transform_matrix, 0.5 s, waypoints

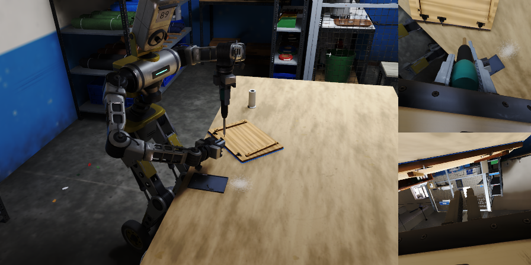R 443 -17 76, 0 98 -21, -100 0 0, 9. L 440 16 267, 0 -1 -100, 84 -54 1, 36. Base. Camera 1139 -1091 888, -52 69 -51, 81 59 -4
right matrix: -0.004 -1.000 -0.001 0.443 -0.206 0.000 0.979 -0.017 -0.979 0.004 -0.206 0.076; gripper: 0.009
left matrix: 0.539 0.842 0.003 0.440 0.842 -0.539 -0.006 0.016 -0.003 0.006 -1.000 0.267; gripper: 0.036
base: 0.000 0.000 0.000

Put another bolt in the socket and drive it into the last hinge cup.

right matrix: -0.074 -0.997 -0.003 0.445 -0.695 0.049 0.718 -0.095 -0.716 0.055 -0.696 0.077; gripper: 0.015
left matrix: 0.547 0.837 0.001 0.371 0.837 -0.547 0.004 0.081 0.003 -0.002 -1.000 0.250; gripper: 0.026
